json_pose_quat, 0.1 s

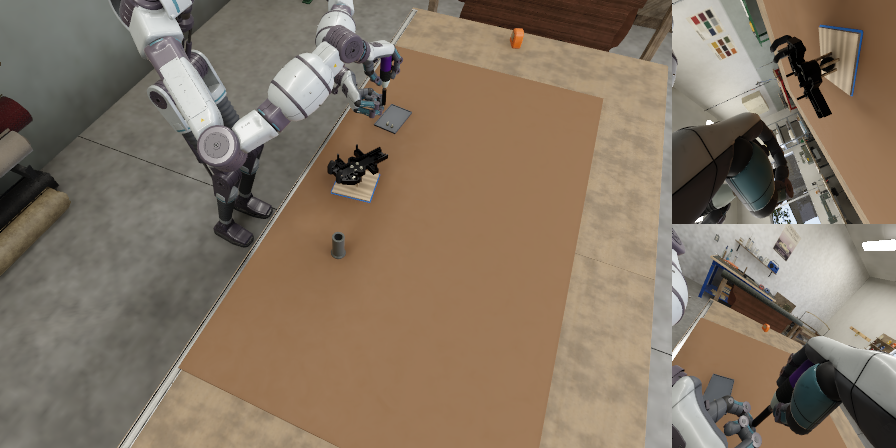R 698 56 1097, 19 19 -96, 45 85 26, 25, tips 21 37 152, 33 82 154, 9 83 153. L 711 62 980, 95 26 -18, -27 96 -3, 0, tips 26 -49 132, 28 -68 134, 9 -55 79. Base. Camera 1094 -1167 2033, -25 54 -80, 91 42 0
{"right": {"position": [0.698, 0.056, 1.097], "rotation": [0.069, 0.243, 0.960, 0.117], "gripper": 0.025, "thumb": [0.021, 0.037, 0.152], "index": [0.033, 0.082, 0.154], "middle": [0.009, 0.083, 0.153]}, "left": {"position": [0.711, 0.062, 0.980], "rotation": [0.637, -0.116, 0.758, 0.075], "gripper": 0.000, "thumb": [0.026, -0.049, 0.132], "index": [0.028, -0.068, 0.134], "middle": [0.009, -0.055, 0.079]}, "base": [0.000, 0.000, 0.000]}

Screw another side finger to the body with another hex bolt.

{"right": {"position": [0.695, 0.054, 1.099], "rotation": [0.080, 0.234, 0.961, 0.125], "gripper": 0.010, "thumb": [0.024, 0.060, 0.144], "index": [0.031, 0.072, 0.152], "middle": [0.008, 0.070, 0.148]}, "left": {"position": [0.711, 0.062, 0.979], "thumb": [0.026, -0.056, 0.129], "index": [0.030, -0.060, 0.129], "middle": [0.009, -0.056, 0.079]}}
